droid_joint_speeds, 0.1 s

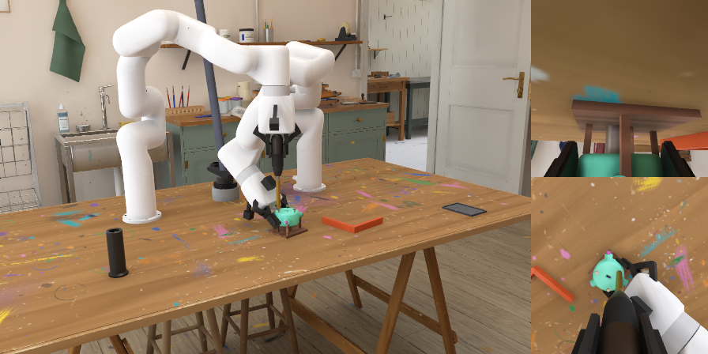R joints 36 2 2 110 0 68 73, 437 -28 254, 0 -1 -100, -56 -83 0, 34. L joints 31 29 31 123 -78 63 -37, 421 -9 42, 65 32 -69, -44 90 0, 70. Camera 1656 -730 516, -85 46 -24, 48 88 -3

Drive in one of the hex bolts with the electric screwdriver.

[0.00, -0.02, 0.00, 0.10, 0.00, -0.07, 0.00, 1.00, 0.00, 0.00, 0.00, 0.00, 0.00, 0.00, 0.00, 0.33]
